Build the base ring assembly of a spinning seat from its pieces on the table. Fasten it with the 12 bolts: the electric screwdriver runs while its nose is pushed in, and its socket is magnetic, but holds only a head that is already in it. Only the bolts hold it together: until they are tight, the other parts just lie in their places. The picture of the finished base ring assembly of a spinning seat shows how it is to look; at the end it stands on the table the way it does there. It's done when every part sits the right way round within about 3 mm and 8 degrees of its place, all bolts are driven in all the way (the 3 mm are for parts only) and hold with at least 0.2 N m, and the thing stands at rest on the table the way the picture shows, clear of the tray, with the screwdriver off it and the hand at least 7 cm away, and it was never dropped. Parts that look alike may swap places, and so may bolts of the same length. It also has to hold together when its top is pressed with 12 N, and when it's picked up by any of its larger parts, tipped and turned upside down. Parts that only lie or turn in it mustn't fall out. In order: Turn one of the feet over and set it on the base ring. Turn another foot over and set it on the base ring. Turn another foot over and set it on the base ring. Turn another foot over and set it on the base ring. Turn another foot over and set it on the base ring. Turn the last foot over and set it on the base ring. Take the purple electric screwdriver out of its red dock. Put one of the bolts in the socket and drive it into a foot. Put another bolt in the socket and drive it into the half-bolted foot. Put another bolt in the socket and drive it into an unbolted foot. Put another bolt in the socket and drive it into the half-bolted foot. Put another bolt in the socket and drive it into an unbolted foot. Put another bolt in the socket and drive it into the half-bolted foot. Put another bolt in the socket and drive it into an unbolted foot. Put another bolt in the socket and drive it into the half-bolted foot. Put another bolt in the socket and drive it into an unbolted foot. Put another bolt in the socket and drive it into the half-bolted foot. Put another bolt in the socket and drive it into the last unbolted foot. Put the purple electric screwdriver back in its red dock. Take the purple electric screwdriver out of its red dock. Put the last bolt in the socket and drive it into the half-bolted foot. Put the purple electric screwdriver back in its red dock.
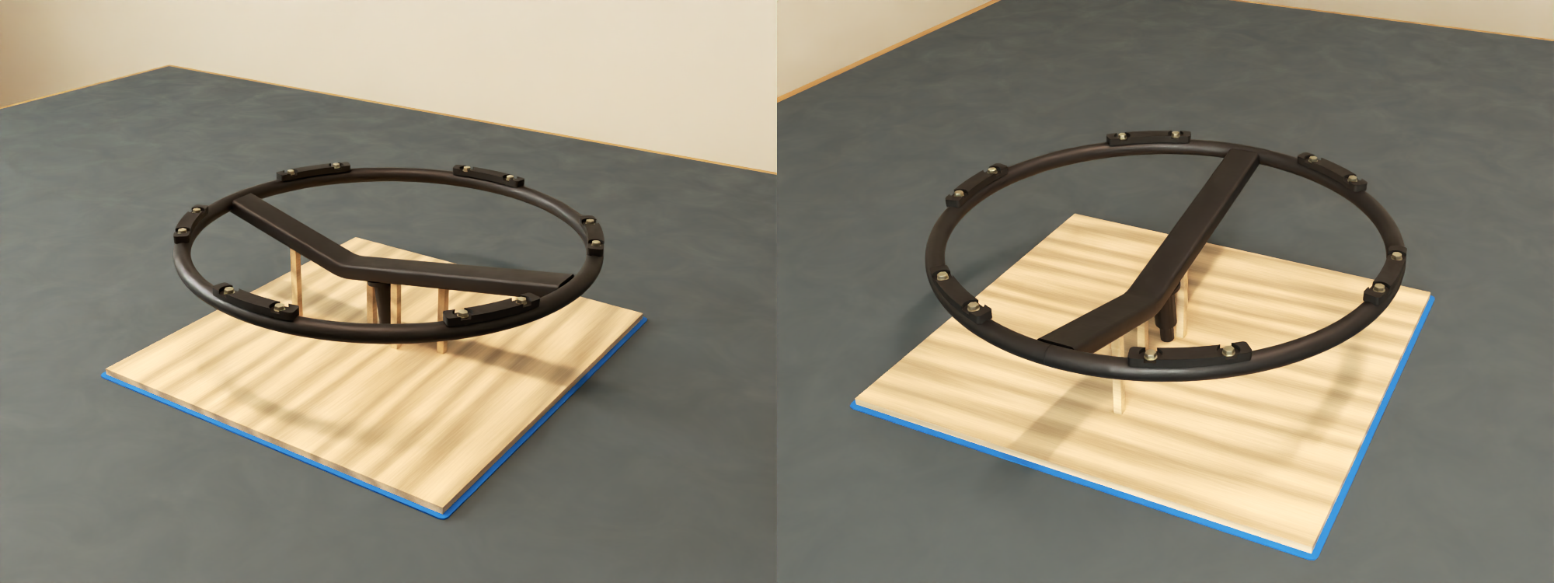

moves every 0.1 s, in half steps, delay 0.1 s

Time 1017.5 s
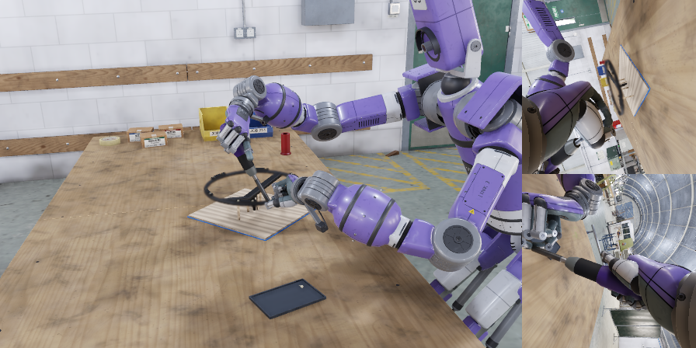C519 R471591549440572465531481407000t565595579i521536582m505528566r489525553e543589627 L499623551415541534465504407000t518460606i519448608m507455563r490457556e594623486

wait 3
L500500500498496499500
L502498501494488500500t501491496
L502496501490480502500
L503498503486476504500
L500498503485474502500
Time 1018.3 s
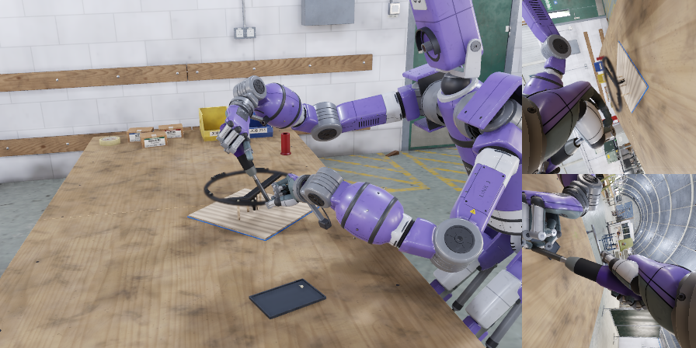C519 R471591549440572465531481407000t565595579i521536582m505528566r488525553e543589627 L499622551412542524474500403000t518460606i519448608m507455563r490457556e595622485

L500500503485472502500
L502500504486472504500
L502502504489478504500
L500502503492484503500
hold
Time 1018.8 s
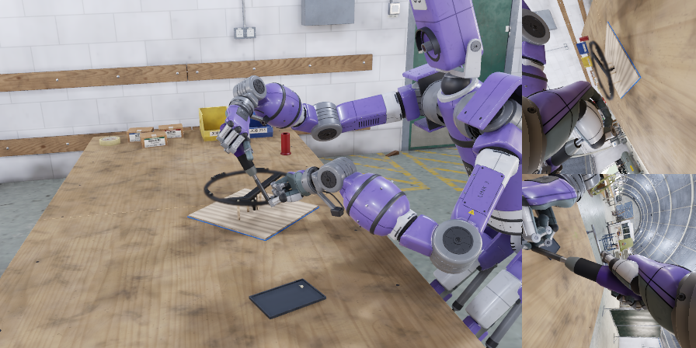C519 R471591549440572465531481407000t565595579i521536582m505528566r489525553e543589627 L499622551409541499496487401000t518460606i519448608m507455563r490457556e595625488

hold
hold
Lt501487492i502510494
hold
R500498500500500497500
